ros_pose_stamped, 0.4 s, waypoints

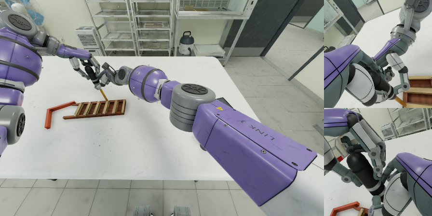R 617 327 903, -20 85 -49, 97 23 0, 15, tips 17 25 107, 18 65 107, 6 45 63, -10 43 55. L 619 319 953, -1 -9 -100, -59 80 -7, 22, tips 15 -24 124, 24 -62 125, 6 -61 125, -10 -43 56. Base. Head 0 50. Camera 183 0 1236, 64 0 -77, 0 -100 0
right_pose: {position: {x: 0.6171, y: 0.3266, z: 0.9031}, orientation: {x: -0.534, y: -0.678, z: -0.313, w: 0.396}}
right_gripper: {position: 0.0147}
right_thumb: {thumb_x: 0.0169, thumb_y: 0.0253, thumb_z: 0.1072}
right_index: {index_x: 0.0177, index_y: 0.0649, index_z: 0.1075}
right_middle: {middle_x: 0.0064, middle_y: 0.0451, middle_z: 0.0626}
right_ring: {ring_x: -0.0099, ring_y: 0.0434, ring_z: 0.0553}
left_pose: {position: {x: 0.6191, y: 0.3187, z: 0.9530}, orientation: {x: 0.310, y: -0.950, z: 0.042, w: 0.018}}
left_gripper: {position: 0.0218}
left_thumb: {thumb_x: 0.0150, thumb_y: -0.0244, thumb_z: 0.1244}
left_index: {index_x: 0.0239, index_y: -0.0617, index_z: 0.1249}
left_middle: {middle_x: 0.0065, middle_y: -0.0609, middle_z: 0.1255}
left_ring: {ring_x: -0.0098, ring_y: -0.0431, ring_z: 0.0556}
base: {forward: 0.0000, left: 0.0000, turn_left: 0.000}
head: {pan: 0.000, tilt: 0.873}

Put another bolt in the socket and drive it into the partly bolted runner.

right_pose: {position: {x: 0.6156, y: 0.3230, z: 0.8946}, orientation: {x: -0.528, y: -0.673, z: -0.324, w: 0.403}}
right_gripper: {position: 0.0000}
right_thumb: {thumb_x: 0.0187, thumb_y: 0.0447, thumb_z: 0.0982}
right_index: {index_x: 0.0216, index_y: 0.0460, index_z: 0.0974}
right_middle: {middle_x: 0.0064, middle_y: 0.0452, middle_z: 0.0625}
right_ring: {ring_x: -0.0099, ring_y: 0.0427, ring_z: 0.0558}
left_pose: {position: {x: 0.6189, y: 0.3135, z: 0.9470}, orientation: {x: 0.310, y: -0.950, z: 0.027, w: 0.013}}
left_gripper: {position: 0.0074}
left_thumb: {thumb_x: 0.0195, thumb_y: -0.0473, thumb_z: 0.1175}
left_index: {index_x: 0.0217, index_y: -0.0529, index_z: 0.1220}
left_middle: {middle_x: 0.0057, middle_y: -0.0508, middle_z: 0.1215}
left_ring: {ring_x: -0.0098, ring_y: -0.0431, ring_z: 0.0557}
base: {forward: 0.0000, left: 0.0001, turn_left: 0.000}
